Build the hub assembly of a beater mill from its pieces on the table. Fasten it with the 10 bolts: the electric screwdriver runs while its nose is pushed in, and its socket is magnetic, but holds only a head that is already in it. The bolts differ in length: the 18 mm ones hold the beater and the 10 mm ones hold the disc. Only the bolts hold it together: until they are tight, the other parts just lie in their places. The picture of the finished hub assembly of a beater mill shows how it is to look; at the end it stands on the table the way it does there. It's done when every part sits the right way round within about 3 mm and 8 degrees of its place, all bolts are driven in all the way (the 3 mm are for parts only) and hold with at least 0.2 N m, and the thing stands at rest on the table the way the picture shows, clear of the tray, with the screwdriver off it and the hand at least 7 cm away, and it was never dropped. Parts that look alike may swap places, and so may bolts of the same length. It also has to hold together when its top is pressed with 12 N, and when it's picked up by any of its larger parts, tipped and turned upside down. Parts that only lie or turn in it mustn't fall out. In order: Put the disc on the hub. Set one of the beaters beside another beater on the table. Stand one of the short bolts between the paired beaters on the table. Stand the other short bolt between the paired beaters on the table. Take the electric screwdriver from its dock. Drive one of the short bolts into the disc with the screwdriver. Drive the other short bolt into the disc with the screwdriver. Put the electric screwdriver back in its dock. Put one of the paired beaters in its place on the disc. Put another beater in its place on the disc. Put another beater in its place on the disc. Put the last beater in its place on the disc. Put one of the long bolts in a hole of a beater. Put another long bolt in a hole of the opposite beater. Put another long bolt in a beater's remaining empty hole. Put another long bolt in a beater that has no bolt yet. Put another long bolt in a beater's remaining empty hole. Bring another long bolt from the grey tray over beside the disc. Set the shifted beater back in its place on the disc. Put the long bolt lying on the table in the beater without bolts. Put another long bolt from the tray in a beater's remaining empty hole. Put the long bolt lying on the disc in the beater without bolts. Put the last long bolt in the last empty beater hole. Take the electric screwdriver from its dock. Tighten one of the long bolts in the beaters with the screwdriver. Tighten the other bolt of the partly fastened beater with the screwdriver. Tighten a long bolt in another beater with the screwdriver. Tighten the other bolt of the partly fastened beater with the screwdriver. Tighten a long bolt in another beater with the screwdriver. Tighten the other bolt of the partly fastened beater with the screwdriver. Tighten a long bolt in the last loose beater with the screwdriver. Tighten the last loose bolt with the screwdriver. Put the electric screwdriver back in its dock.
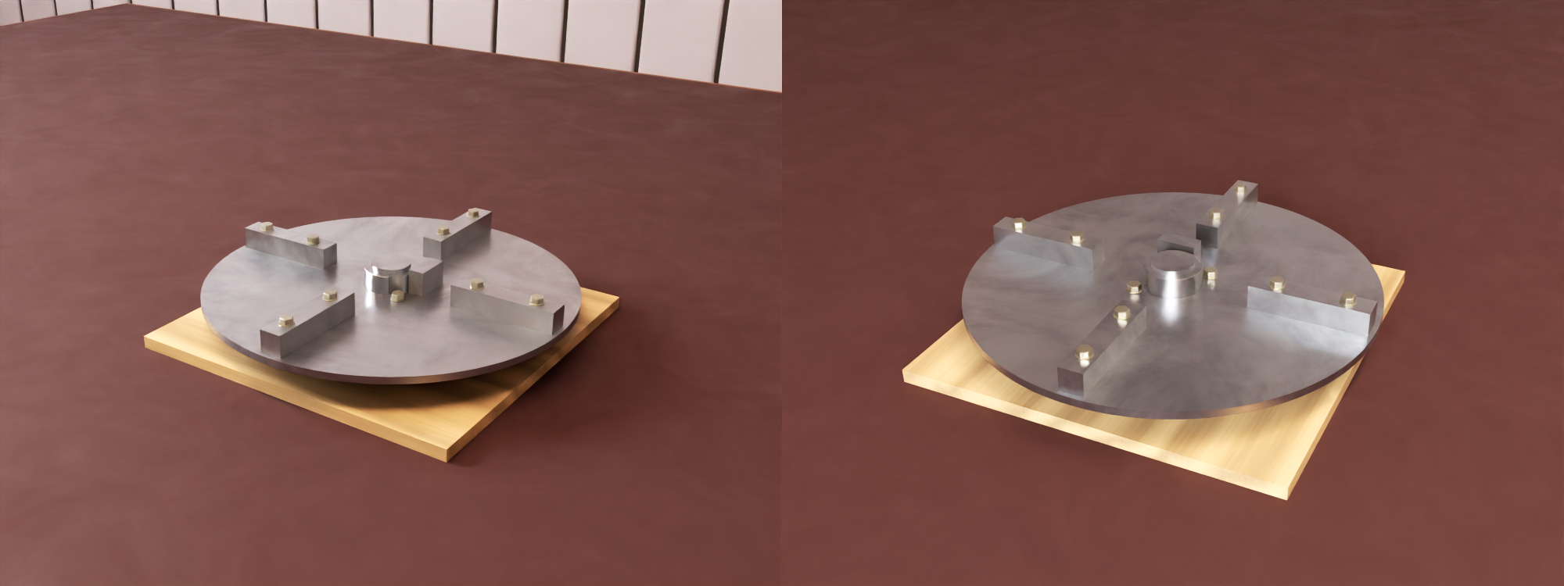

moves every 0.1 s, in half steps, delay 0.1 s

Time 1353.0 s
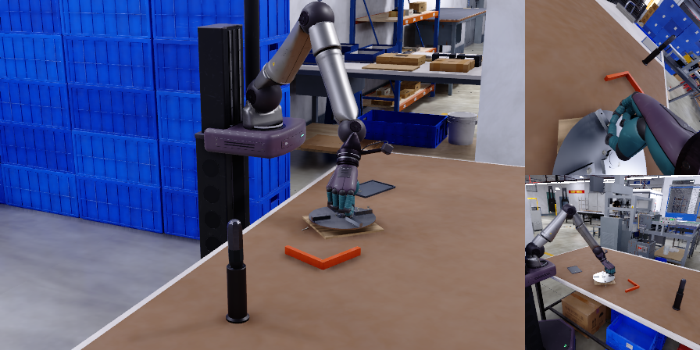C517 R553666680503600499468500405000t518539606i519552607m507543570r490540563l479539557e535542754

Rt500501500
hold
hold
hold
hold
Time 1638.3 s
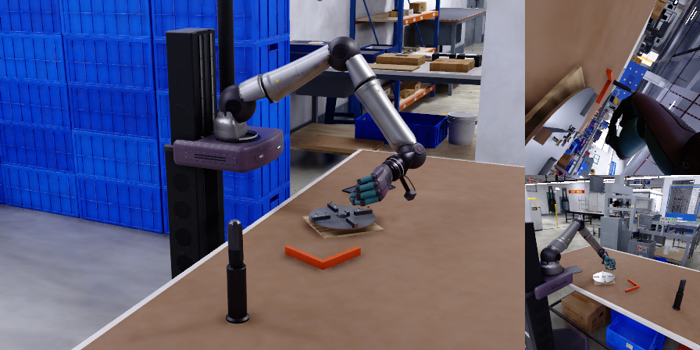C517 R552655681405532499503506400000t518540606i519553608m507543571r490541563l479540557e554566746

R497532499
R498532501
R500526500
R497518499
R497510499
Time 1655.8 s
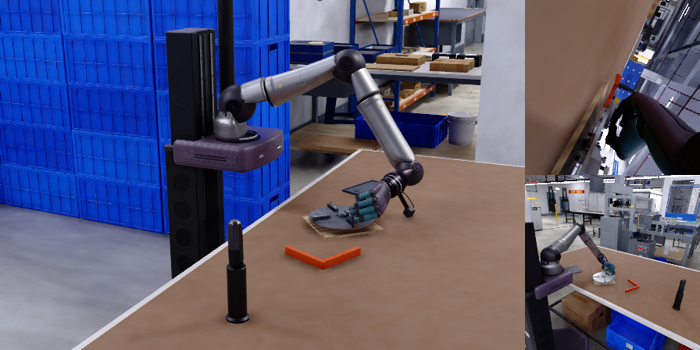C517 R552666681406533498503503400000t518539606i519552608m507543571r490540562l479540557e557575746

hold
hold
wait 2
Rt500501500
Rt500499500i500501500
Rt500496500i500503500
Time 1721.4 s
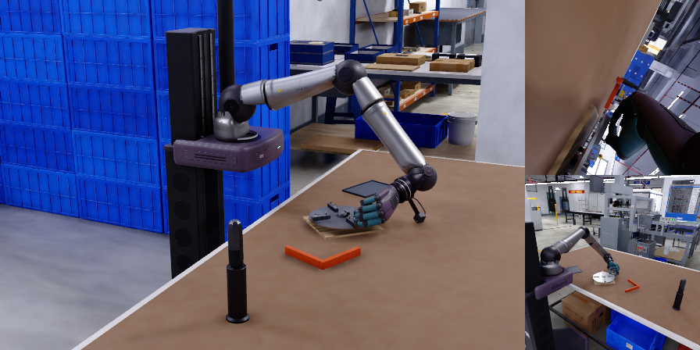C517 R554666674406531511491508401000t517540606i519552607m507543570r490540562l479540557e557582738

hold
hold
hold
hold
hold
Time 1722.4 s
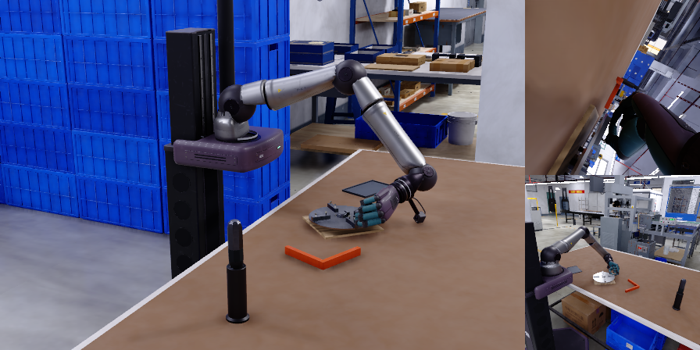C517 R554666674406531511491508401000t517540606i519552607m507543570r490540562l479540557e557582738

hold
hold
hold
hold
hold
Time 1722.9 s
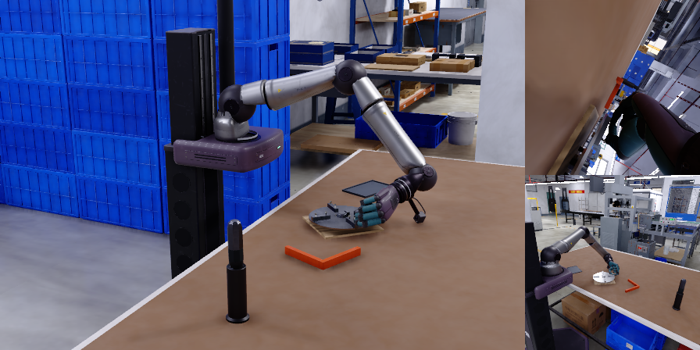C517 R554666674406531511491508401000t517540606i519552607m507543570r490540562l479540557e557582738

hold
hold
hold
hold
hold
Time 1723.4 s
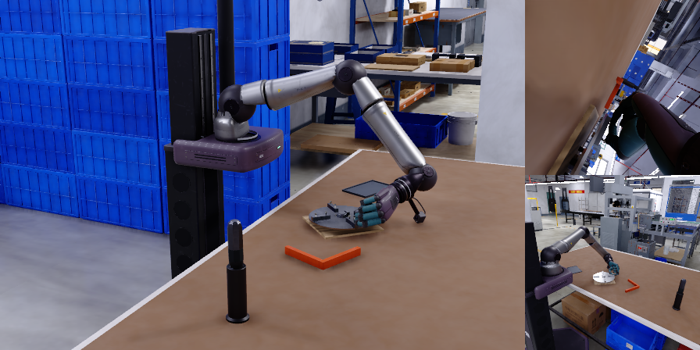C517 R554666674406531511491508401000t517540606i519552607m507543570r490540562l479540557e557582738

hold
hold
hold
hold
hold
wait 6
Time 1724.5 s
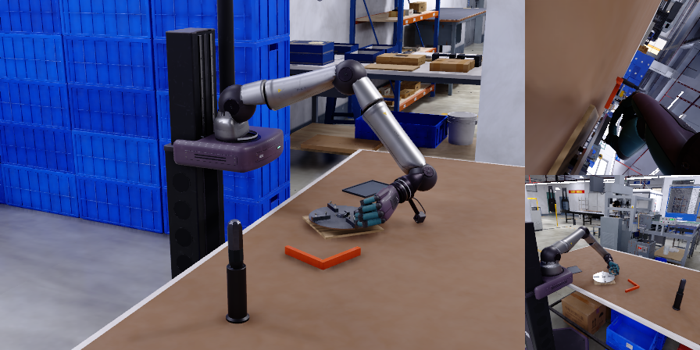C517 R554666674406531511491508401000t517540606i519552607m507543570r490540562l479540557e557582738

hold
hold
hold
hold
hold
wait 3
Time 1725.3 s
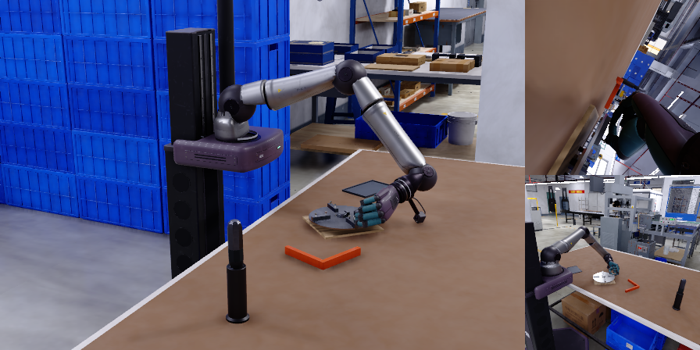C517 R554666674406531511491508401000t517540606i519552607m507543570r490540562l479540557e557582738

hold
hold
hold
hold
hold
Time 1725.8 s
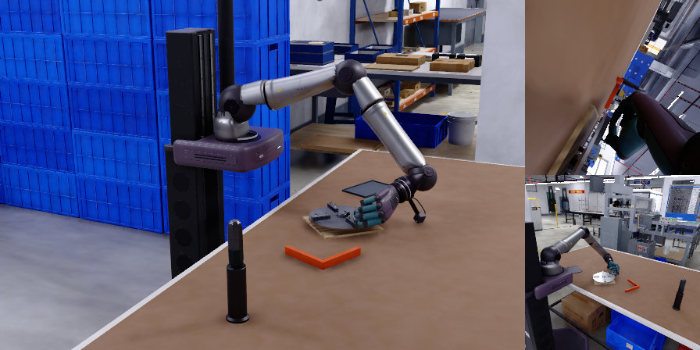C517 R554666674406531511491508401000t517540606i519552607m507543570r490540562l479540557e557582738

hold
hold
hold
hold
hold
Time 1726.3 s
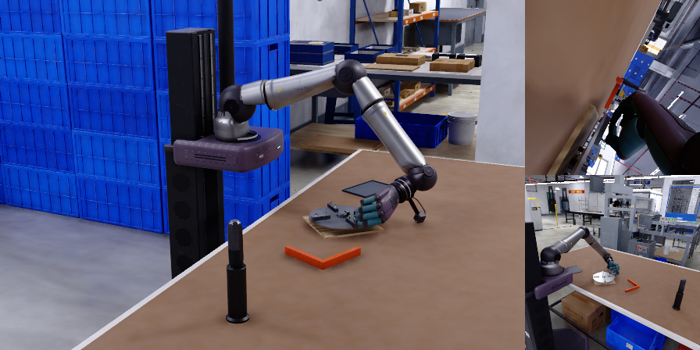C517 R554666674406531511491508401000t517540606i519552607m507543570r490540562l479540557e557582738

hold
hold
hold
hold
hold
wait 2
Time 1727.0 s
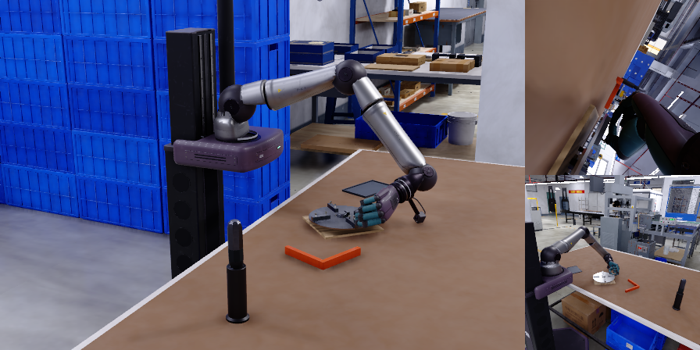C517 R554666674406531511491508401000t517540606i519552607m507543570r490540562l479540557e557582738

hold
hold
hold
hold
hold
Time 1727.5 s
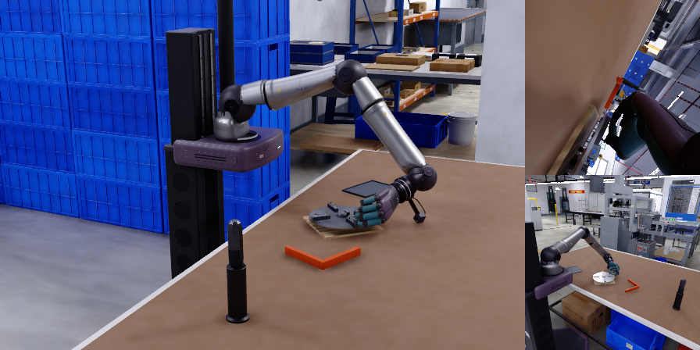C517 R554666674406531511491508401000t517540606i519552607m507543570r490540562l479540557e557582738

hold
hold
hold
hold
hold
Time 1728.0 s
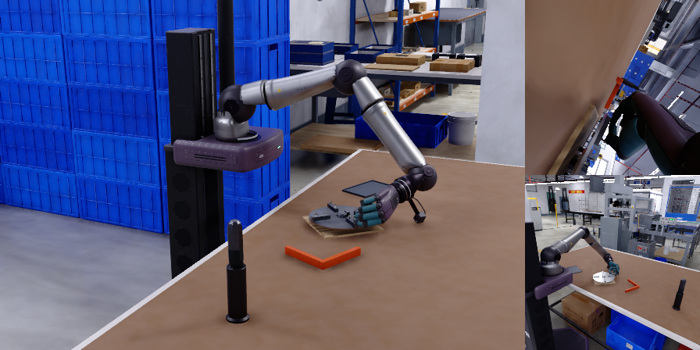C517 R554666674406531511491508401000t517540606i519552607m507543570r490540562l479540557e557582738

hold
hold
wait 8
Rt500499500i500501500
Rt500497500i500503500
Rt500495500i499505500
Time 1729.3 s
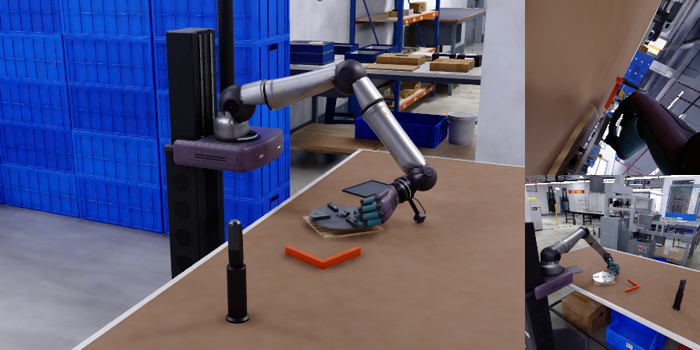C517 R554666674406531511491508401000t517539606i519553607m507543570r490540562l479540557e557582738

Rt500495500i499508500m500500501r500500501l500500501
Ri499506500m500500503r500500502l500499502
Rt500498500r500500503
Rl500500502
Rm500500501r500500502l500500501
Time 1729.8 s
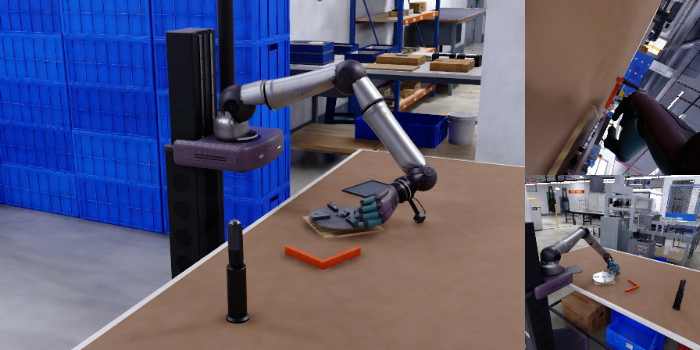C517 R554666674406531511491508401003t517534606i518561607m507543573r490540565l479539558e557582738

hold
R502496499
R508492497
R515484497498500494500e494488492
R519474497499500484500
R519464497497500473500
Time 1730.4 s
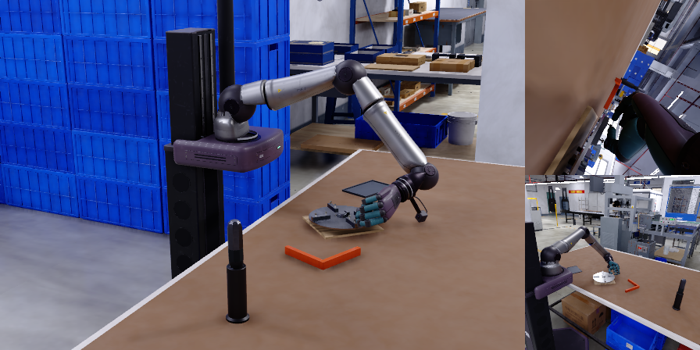C517 R555665674406532511491508401003t517533606i518561607m507543574r490540566l479539559e557581737

R518458498497500466500
R513462498495500467500
R507470500497500473500
R503484501499500484500
R500492500
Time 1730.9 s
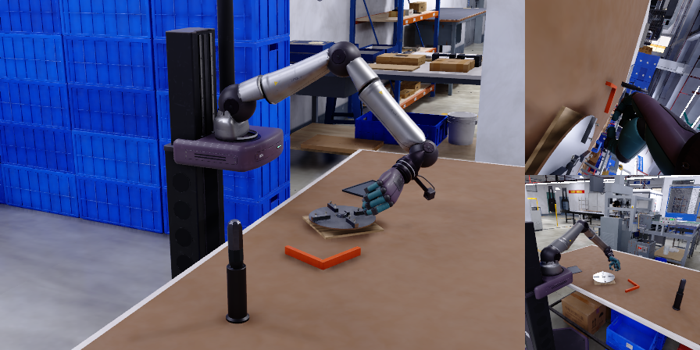C517 R560658674415552510493507400003t517533606i518561607m507543574r490540566l479539559e552568738

hold
hold
R497498499
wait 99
B500494500
B501481500
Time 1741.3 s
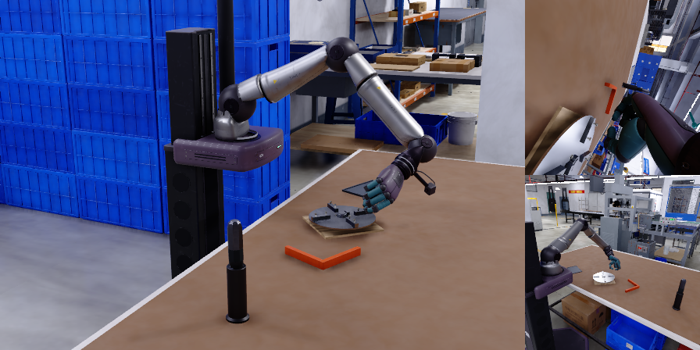C517 R560657674417554510493507400003t517533606i518561607m507543574r490540566l479539559e552566738

B502465500
B502453501
B502448501
B502450501
B502458500
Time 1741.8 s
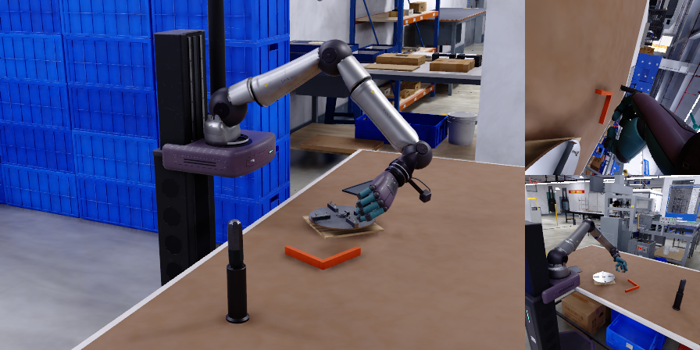C517 R552657656417554510493507400003t517533606i518561607m507543574r490540566l479539559e544566721

B501472500
B501488500
hold
hold
hold
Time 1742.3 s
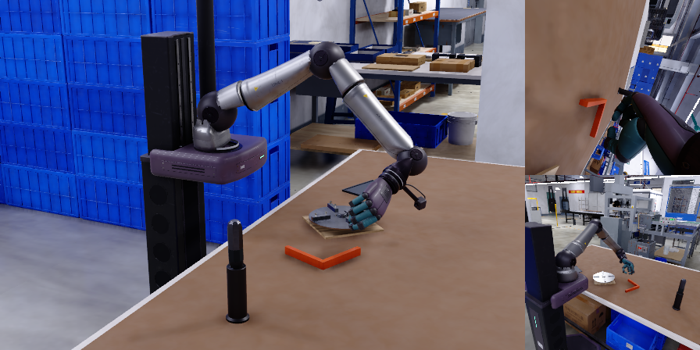C517 R547657645417554510493507400003t517533606i518561607m507543574r490540566l479539559e539566709

hold
hold
hold
hold
hold
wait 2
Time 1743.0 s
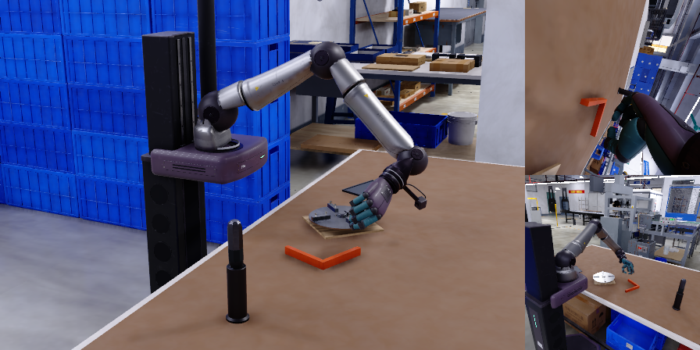C517 R547657645417554509493507400003t517533606i518561607m507543574r490540566l479539559e539566709

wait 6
Rt500498503i499503505m499500503
Rt501488512i499514514m499503518
Rt500472518i499531518m498518539
Rt501464514i505536511m499551546
Rt498469505m501554532
Rt497481498i506512498m502541511
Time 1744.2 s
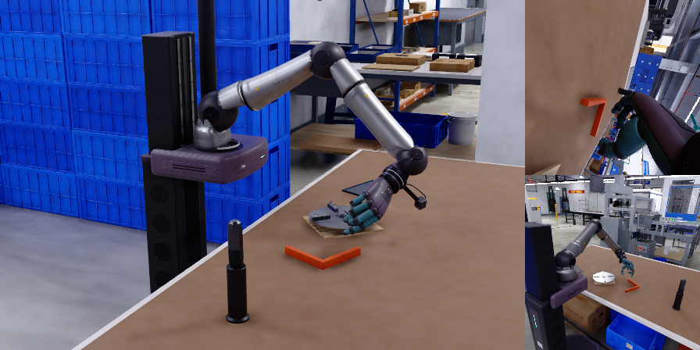C517 R547657645417554509493507400055t518507625i517592626m504562614r490540566l479539559e539566709

Ri503506498m502520500
hold
hold
Rt500499500
hold
hold
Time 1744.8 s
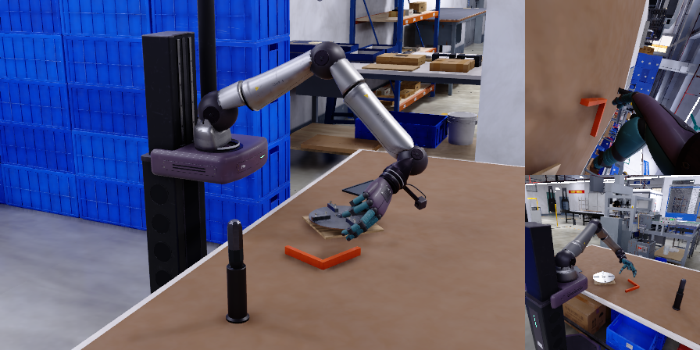C517 R547657645417554509493507400096t515487623i523606624m507606625r490540566l479539559e539566709

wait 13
R495490496
R492476491t500503501i500497501m500497500
R482452481498500494500
R473432470496502491500t500505501i500495501
R459418453494502484500t500508502i500495502m500498501
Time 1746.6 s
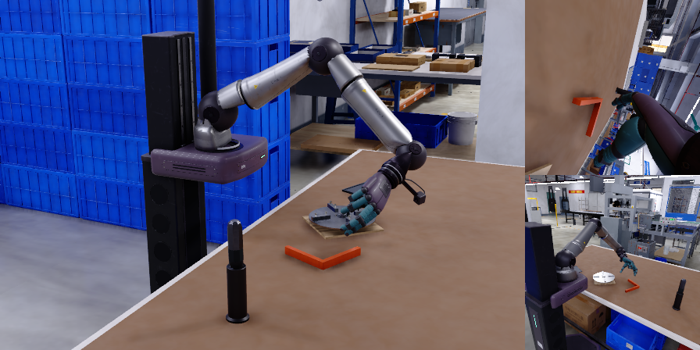C517 R546652643418556509493506400096t515490624i523604625m507603625r490540566l479539559e537563709

R449416438494504480500t500517503i500491502m500493501r500500498l500500498
R438418426493504476500t501528502i500486502m499487500r500500497l500500497
R433422422491504472500t502538498i499481501m499481499r500500497
R431428421489504473500t502531496i499484500m500485499r500500497l501501497
R432432423489504473500t502527492i499484498m500485498r500500497
